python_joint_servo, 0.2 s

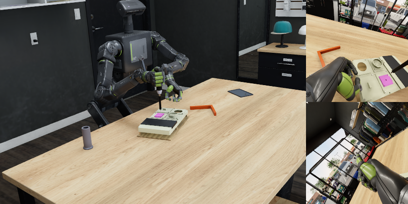R joints 25 37 -9 104 -13 -37 138, 638 -359 284, 91 41 10, 41 -91 7, 0, tips 54 100 77, 22 32 65, 5 28 63, -11 27 62, -27 37 70. L joints 65 -7 -79 73 24 -61 123, 544 -236 81, 12 -72 -68, -94 -31 16, 1, tips 18 -35 106, 18 -59 108, 6 -43 74, -10 -40 66, -22 -39 59. Torso joints 336. Base. Camera 1712 -1724 731, -62 71 -32, 76 64 -6
right.servo_j([0.442, 0.650, -0.161, 1.813, -0.230, -0.641, 2.406])
right.gripper.move(0.000)
right.move_thumb(0.054, 0.100, 0.077)
right.move_index(0.022, 0.032, 0.065)
right.move_middle(0.005, 0.028, 0.063)
right.move_ring(-0.011, 0.027, 0.062)
right.move_little(-0.027, 0.037, 0.070)
left.servo_j([1.140, -0.117, -1.379, 1.266, 0.415, -1.064, 2.139])
left.gripper.move(0.001)
left.move_thumb(0.018, -0.035, 0.106)
left.move_index(0.018, -0.059, 0.108)
left.move_middle(0.006, -0.043, 0.074)
left.move_ring(-0.010, -0.040, 0.066)
left.move_little(-0.022, -0.039, 0.059)
torso.move(0.336)
base.move(0.000, 0.000, 0.000)

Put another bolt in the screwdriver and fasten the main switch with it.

right.servo_j([0.403, 0.627, -0.137, 1.802, -0.287, -0.597, 2.410])
right.move_index(0.022, 0.035, 0.062)
right.move_middle(0.005, 0.033, 0.058)
right.move_ring(-0.012, 0.030, 0.057)
right.move_little(-0.027, 0.037, 0.068)
left.servo_j([1.139, -0.117, -1.378, 1.266, 0.416, -1.063, 2.137])
left.move_middle(0.006, -0.043, 0.075)
left.move_little(-0.022, -0.039, 0.060)
